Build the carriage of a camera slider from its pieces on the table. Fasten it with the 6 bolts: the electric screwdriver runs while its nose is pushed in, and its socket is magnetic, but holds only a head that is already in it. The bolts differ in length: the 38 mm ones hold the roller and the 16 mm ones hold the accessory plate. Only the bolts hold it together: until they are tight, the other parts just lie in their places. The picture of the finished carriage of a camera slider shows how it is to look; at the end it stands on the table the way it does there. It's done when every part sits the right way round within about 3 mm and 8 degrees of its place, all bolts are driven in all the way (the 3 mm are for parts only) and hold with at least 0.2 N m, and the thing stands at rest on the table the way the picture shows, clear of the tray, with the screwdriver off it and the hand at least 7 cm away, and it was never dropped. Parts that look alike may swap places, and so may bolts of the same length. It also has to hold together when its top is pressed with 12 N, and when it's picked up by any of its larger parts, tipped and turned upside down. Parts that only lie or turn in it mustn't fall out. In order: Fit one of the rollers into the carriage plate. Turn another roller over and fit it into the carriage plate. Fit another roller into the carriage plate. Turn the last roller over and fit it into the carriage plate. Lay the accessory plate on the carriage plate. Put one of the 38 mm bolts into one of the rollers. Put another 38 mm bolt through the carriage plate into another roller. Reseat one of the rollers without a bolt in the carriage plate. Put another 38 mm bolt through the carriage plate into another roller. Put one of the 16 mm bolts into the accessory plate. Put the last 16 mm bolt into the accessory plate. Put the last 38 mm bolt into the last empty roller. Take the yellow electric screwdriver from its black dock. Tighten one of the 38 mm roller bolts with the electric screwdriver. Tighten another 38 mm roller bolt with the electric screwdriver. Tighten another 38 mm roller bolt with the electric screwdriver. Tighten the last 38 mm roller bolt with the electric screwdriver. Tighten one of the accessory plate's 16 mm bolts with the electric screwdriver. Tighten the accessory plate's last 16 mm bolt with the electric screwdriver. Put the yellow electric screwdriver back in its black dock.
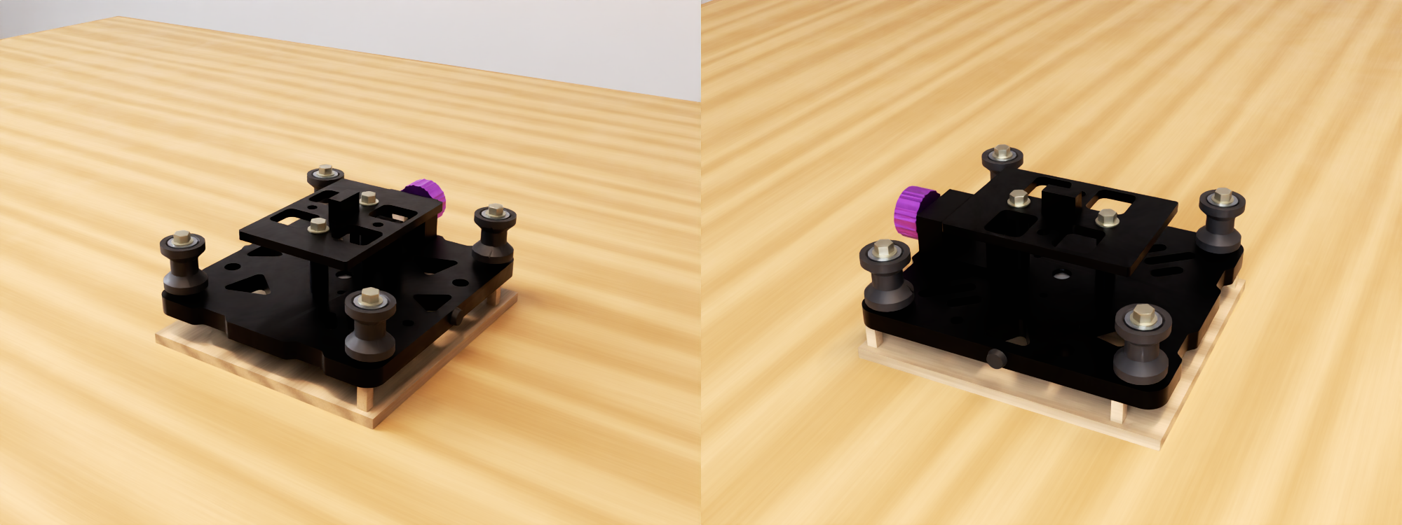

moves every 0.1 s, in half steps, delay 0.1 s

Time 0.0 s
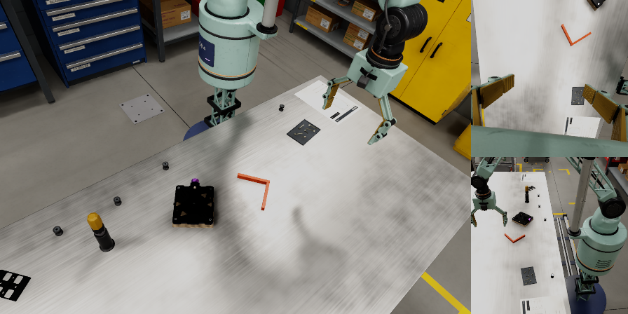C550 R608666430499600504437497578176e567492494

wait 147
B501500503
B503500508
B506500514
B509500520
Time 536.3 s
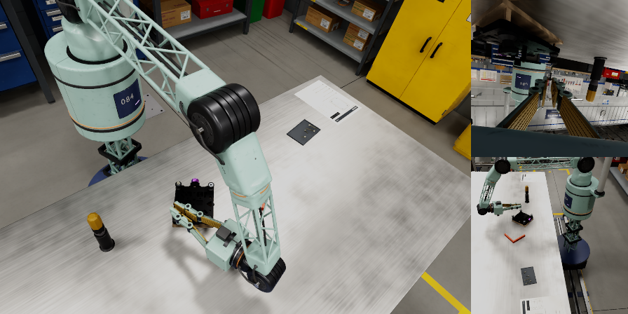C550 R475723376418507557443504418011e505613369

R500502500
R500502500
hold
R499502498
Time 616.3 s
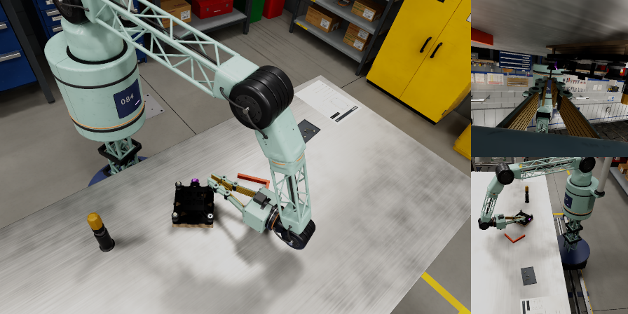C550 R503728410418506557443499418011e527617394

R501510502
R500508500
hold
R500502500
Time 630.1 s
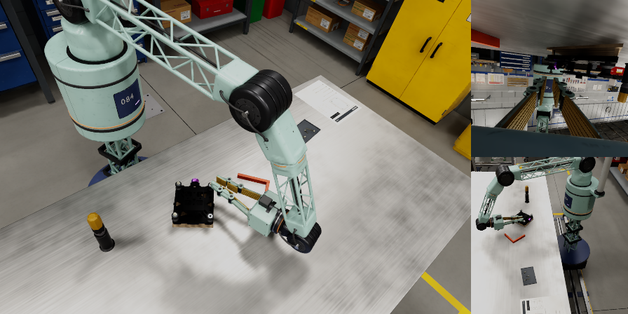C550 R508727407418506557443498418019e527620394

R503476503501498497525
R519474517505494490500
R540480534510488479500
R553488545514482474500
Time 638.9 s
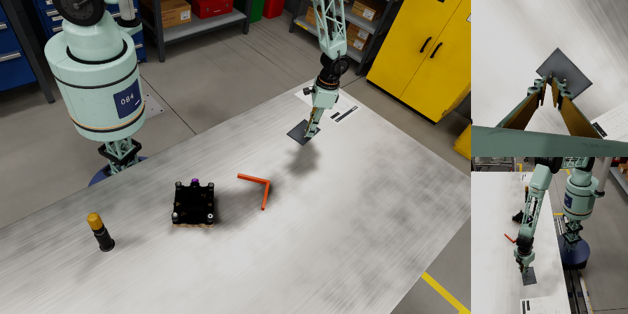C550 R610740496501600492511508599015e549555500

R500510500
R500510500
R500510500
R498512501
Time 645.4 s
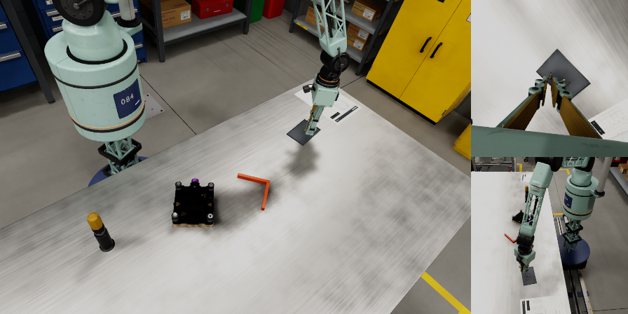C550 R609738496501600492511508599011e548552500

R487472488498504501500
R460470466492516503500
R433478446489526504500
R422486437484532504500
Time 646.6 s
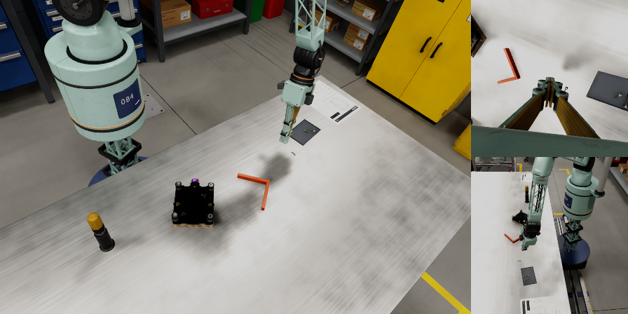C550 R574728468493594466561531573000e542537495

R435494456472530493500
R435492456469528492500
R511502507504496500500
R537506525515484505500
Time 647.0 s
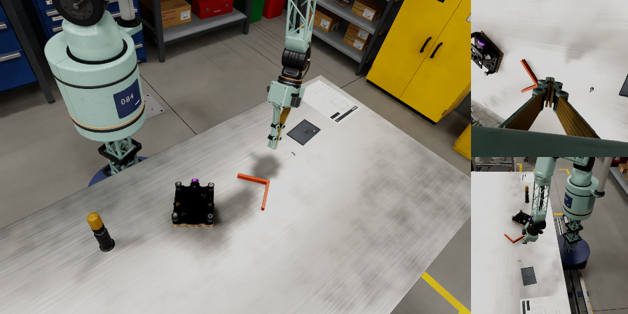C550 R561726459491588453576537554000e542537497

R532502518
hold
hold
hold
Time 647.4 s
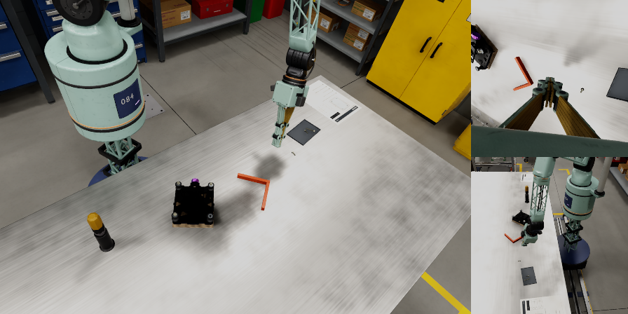C550 R567727463492591459570534563000e542537496

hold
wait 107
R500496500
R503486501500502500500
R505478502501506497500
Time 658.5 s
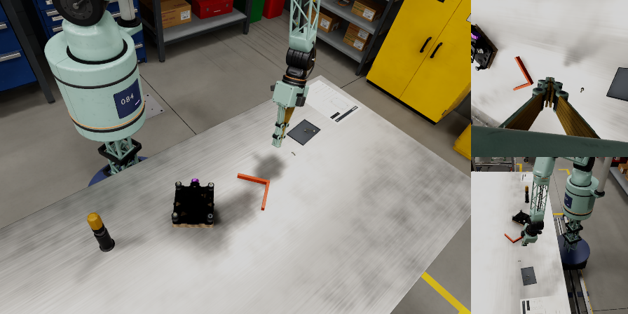C550 R567727463492591459570534563000e542537496

R508482505501516491500
R510492505501528487540
R513502506503534484540
R512504504503536484540
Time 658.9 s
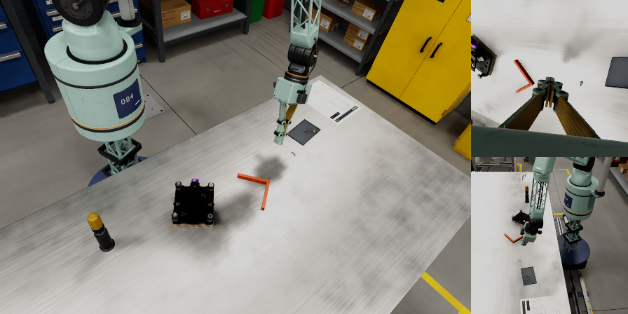C550 R569723464493592461580529552000e540534495

R512502504503536484540
R512502504505536483531
R512504504505536485500
R510504505505536485500
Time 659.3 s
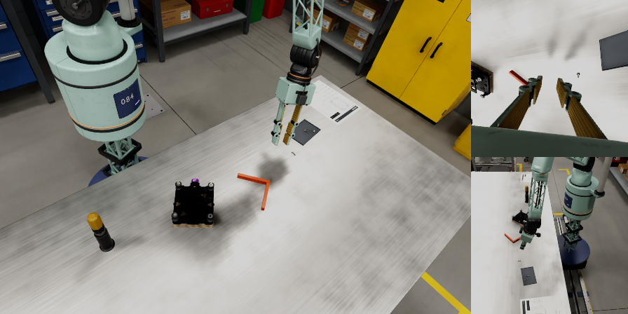C550 R571724464494593464594518530045e540533493

R510504505503536486500
R508502505503538486500
R508502505503538486500
R508502504504536488500
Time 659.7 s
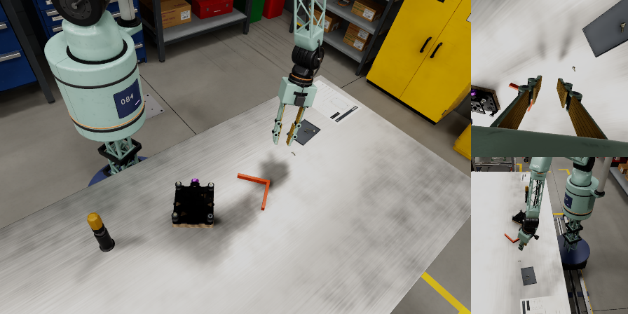C550 R573725465494595468600507503044e540533491

R507504502504536488500
R509504501504538488500
R507504502504538488500
R507500502504536488500
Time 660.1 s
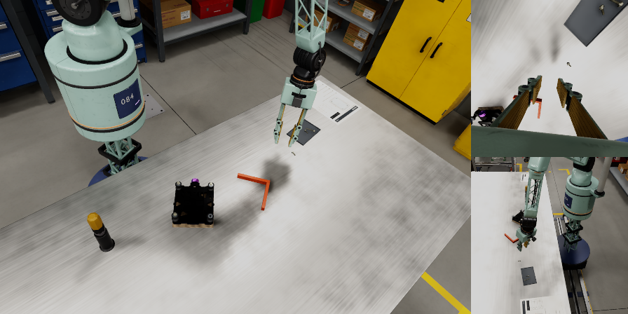C550 R574725465494596471597499476044e540533489

R507502502505538490500
R508502504505538490500
R508504505505538490500
R508504505503538490500
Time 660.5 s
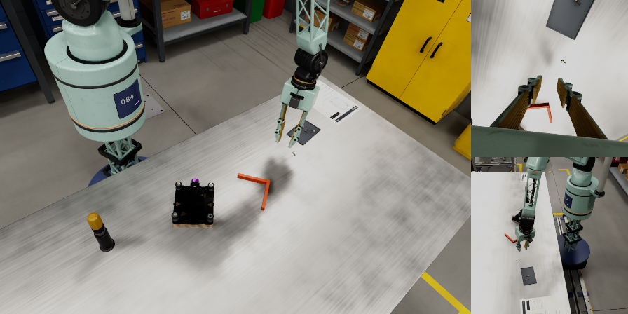C550 R575726466495597475587492451044e540533486

R508504504503538490500
R508504504504538492500
R507502502505538492500
R507502502505538492500
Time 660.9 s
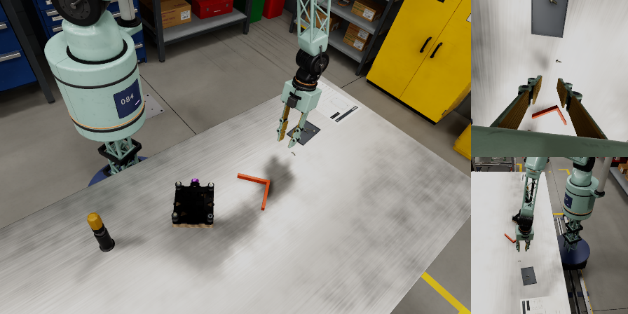C550 R576727467494597478569488429044e540533485

R505504502504538492500
R506504504504538492500
R508506504504538492500
R508504504504538492500
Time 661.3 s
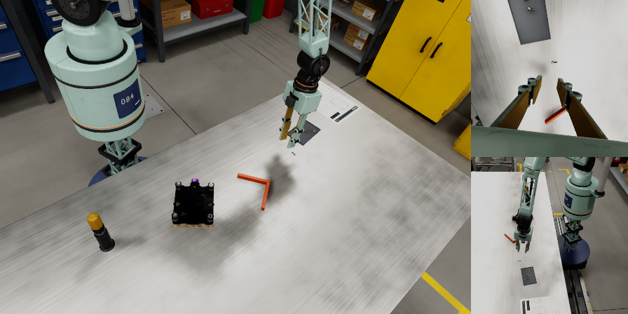C550 R577727467494598482546487412044e540534483

R508504504504538494500
R508504504504538494500
R507504502504538494500
R508504504504538494500
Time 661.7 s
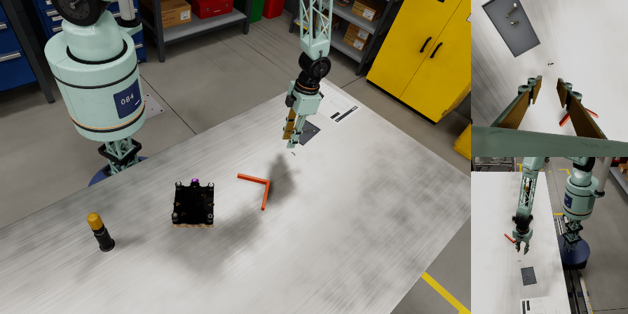C550 R578728468494599486519487403044e540534481

R508504504504538494500
R508504504502538495500
R508504505502540495500
R508504505505540496500
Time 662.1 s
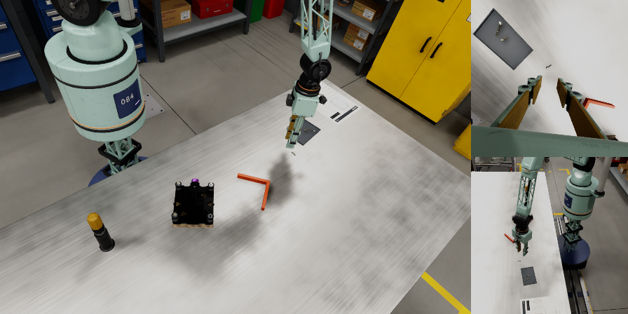C550 R580729469495599489491489401044e541535480

R508506504505538496500
R507506502505538496500
R508506504503538497500
R510506503503538497500
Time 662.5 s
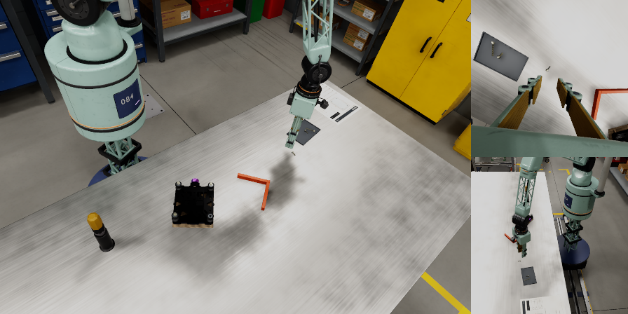C550 R581730471495600493463492407044e541536479

R508506505505538496500
R508506505505538496500
R510508505503538497500
R511510507503536497500
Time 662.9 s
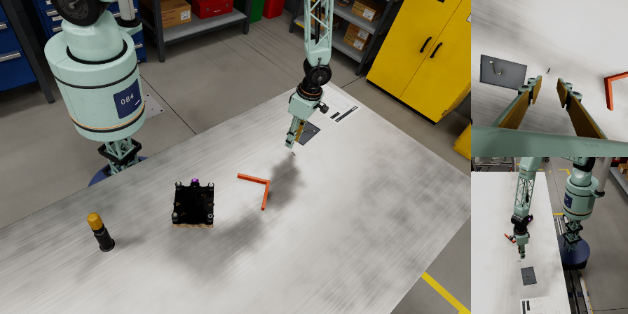C550 R583732472496600497439495421044e542537478

R511512507504536499500
R508514505504530499500
R505524502504518499500
R502528499
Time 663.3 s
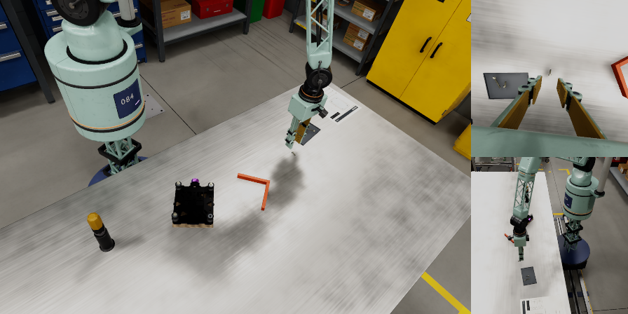C550 R585735473496600500422497438044e543540477

R501520497
hold
hold
hold
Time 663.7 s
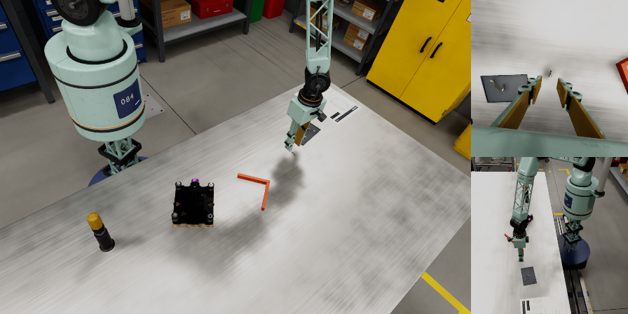C550 R585738473496600500421497438044e544543476

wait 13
R500500500500500500471
R501504502
R499506503
R498510501
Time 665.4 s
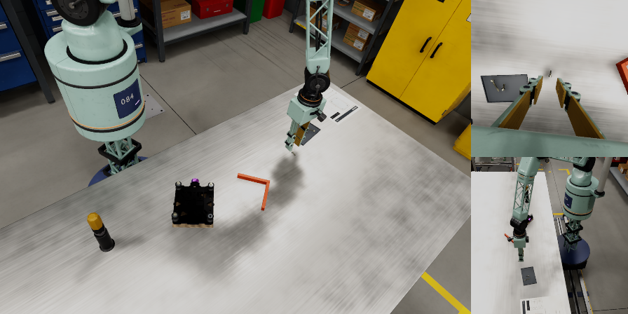C550 R585738473497600500421498438032e544543476

R500510500
R500510500498500501500
R500508500
R498508501
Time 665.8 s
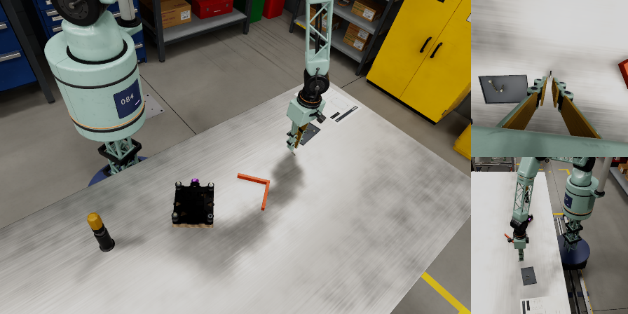C550 R585740473496600500421497438015e545545477

R499510498
R500510500
R500508500
R500510500
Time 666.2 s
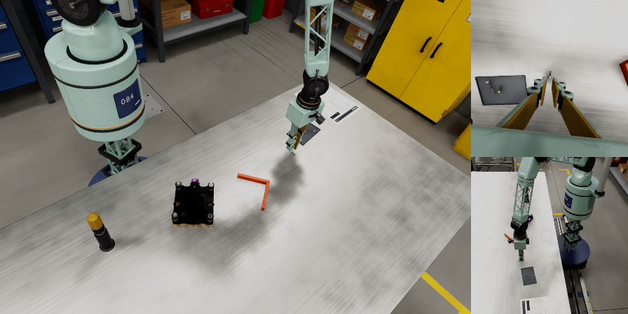C550 R585742473496600500421497438015e546547477

R500512500
R500512500
R500510500
R502508499
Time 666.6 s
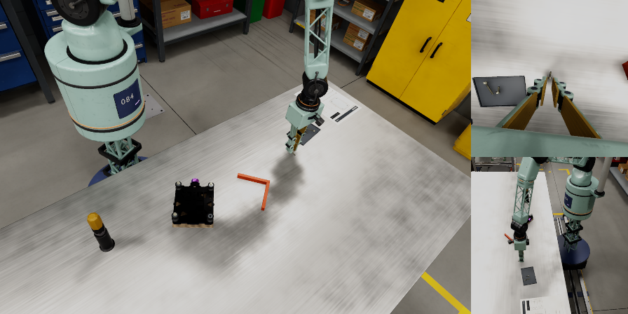C550 R585744473496600500421497438015e547549477

R502508499
R502506499
R502506499
R502506499
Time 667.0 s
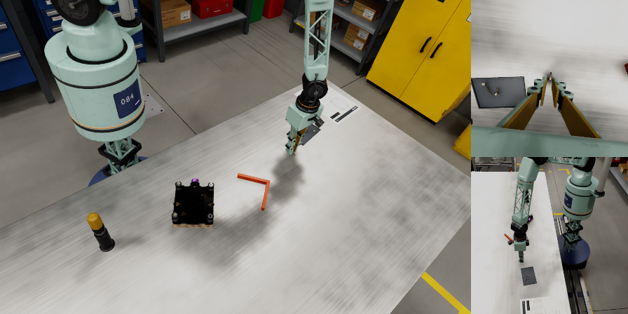C550 R585746473496600500421497438015e547550477

R500506500
hold
R497506499
R497508499
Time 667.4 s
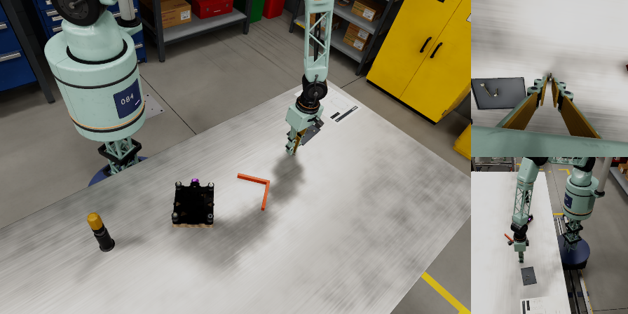C550 R585747473496600500421497438015e548551476

R500500500
hold
hold
hold
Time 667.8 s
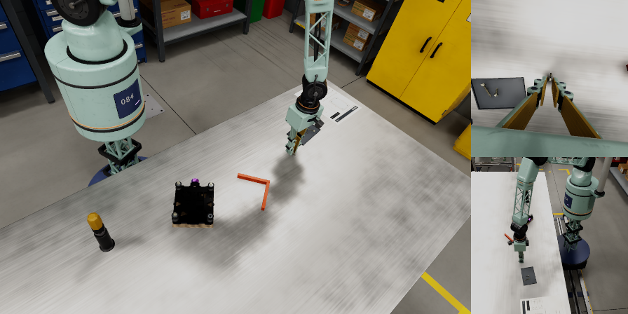C550 R585747473496600500421497438015e547551476

hold
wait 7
R499502498
R497502499500500500485
hold
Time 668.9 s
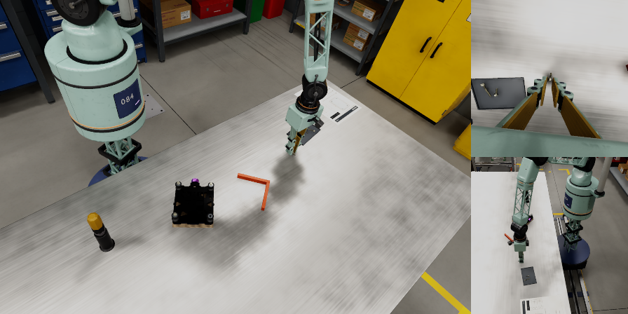C550 R585747473496600500421497438015e548551476

hold
R500504500
R500502500
R502492499
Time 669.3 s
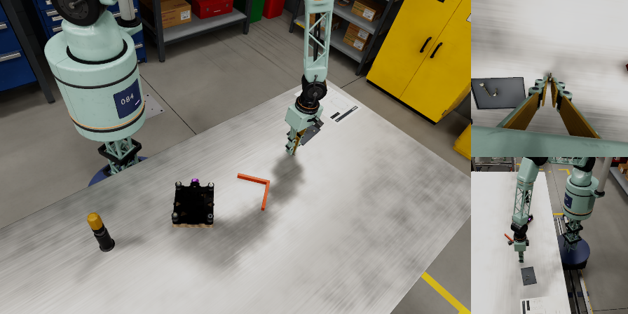C550 R585747473496600500421497438011e548551476

R502478499
R500462500
R498456501
R498468501
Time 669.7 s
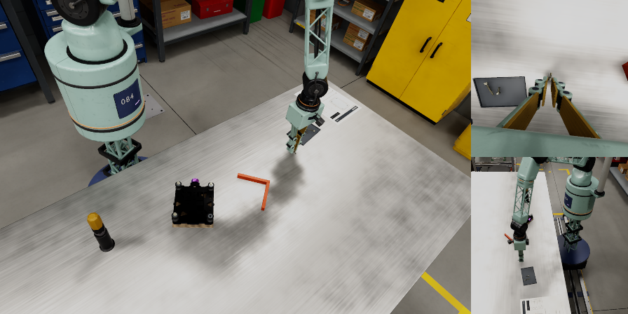C550 R585743473497600500421497438011e546547476

hold
hold
hold
hold
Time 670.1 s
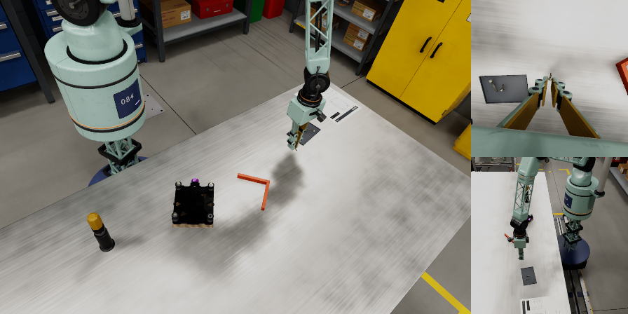C550 R585739473496600500421497438011e545544477

hold
hold
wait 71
R500494500
R497484497
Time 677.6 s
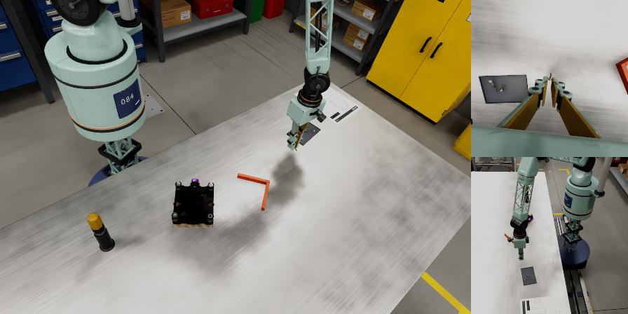C550 R585739473496600500421497438011e545544477

R484474487501498504500
R458474466502498512500
R437478444505500519500
R423484430507500525500
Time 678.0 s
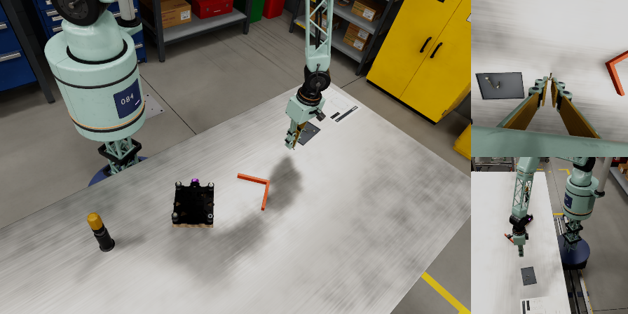C550 R579734469492600500422494437011e543540474

R419488425508498529500
R419490423510496533500
R419490425512496534500
R417488426515496535500
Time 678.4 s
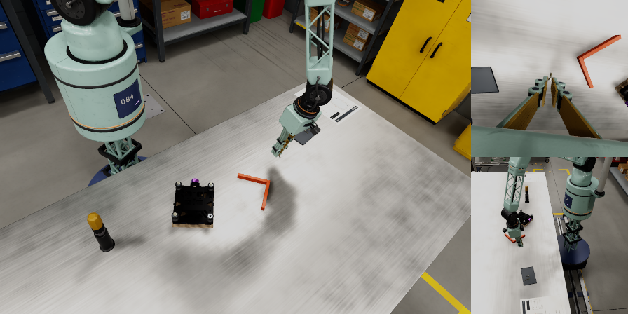C550 R563731453474596507425485436011e540539459

R416486427518496536500
R417484426521494535500
R417484426526494535500
R417490426528496535500
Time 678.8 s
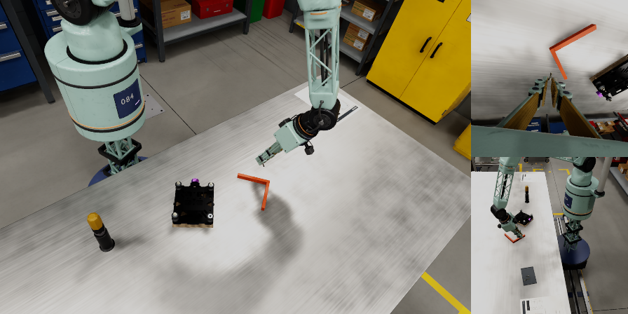C550 R546727438454587518431478431011e537545442

R420494427529498532500
R421494431531498531500
R424490432532500529500
R427492433533502526500
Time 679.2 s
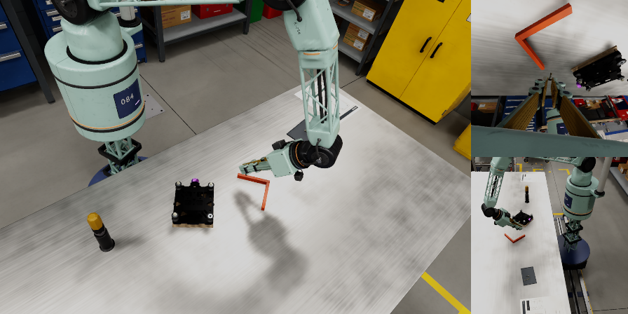C550 R530725424438570535436480426011e534557421

R423492435535504526500
R419492436534504524500
R416488435535506521500
R414486434537508519500
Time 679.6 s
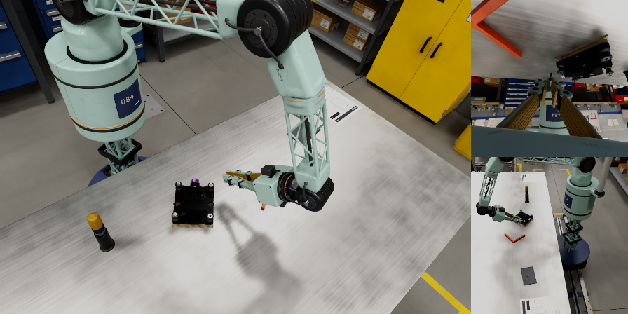C550 R514722410431551551436489424011e527573401

R414484429536512517500
R416486427535514515500
R419492423532514512500
R424506426529514509500
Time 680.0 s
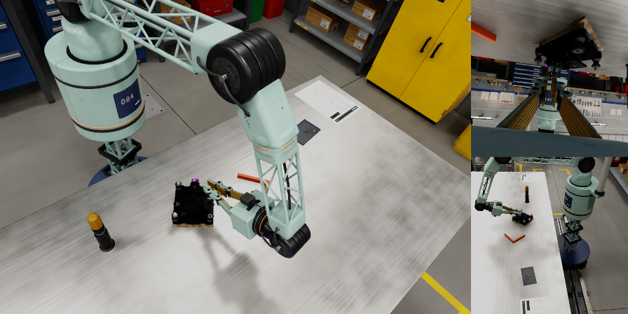C550 R497719396433530568429500430011e514587380

R437520440522512507500
R462532467
R485530493
R497518503
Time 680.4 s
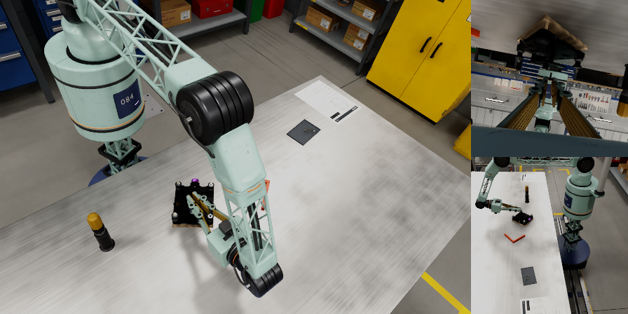C550 R487723385439519577423506437011e500602365

R501508502
hold
hold
hold
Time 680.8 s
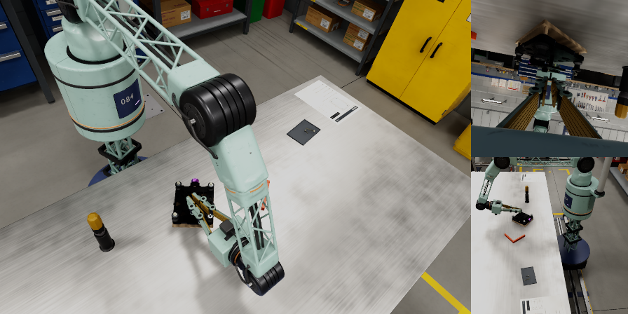C550 R487725386437519575424506435011e501605366

hold
hold
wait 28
R503504501
R503506501
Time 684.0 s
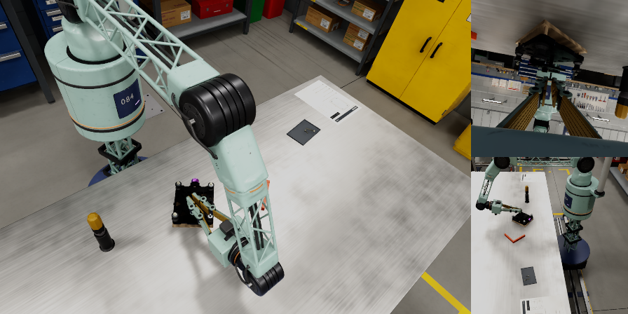C550 R487725386437520575424506435011e501605366

R503508503
R501508504
R502508506
R503508503
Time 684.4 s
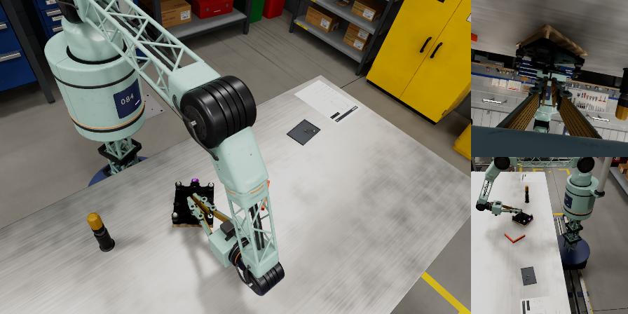C550 R487726387437519575424506435011e501606366

R503508501
R500506500
R498504501
hold
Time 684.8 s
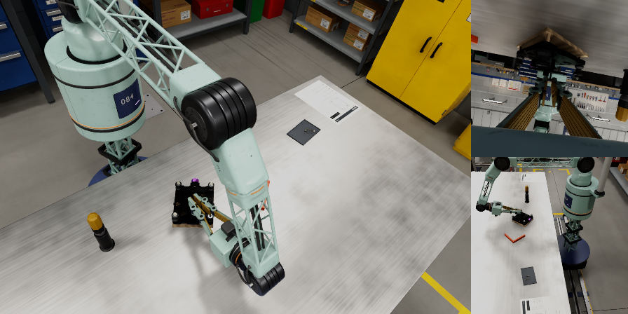C550 R488727387437519575424506435011e502608367

hold
R498506501
hold
R500500500
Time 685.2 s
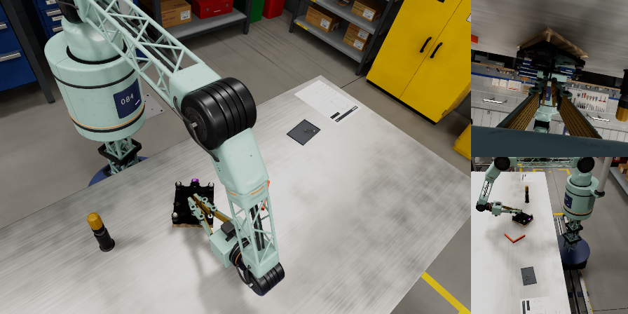C550 R488727387437519575424506435011e502608367

hold
hold
hold
hold
hold
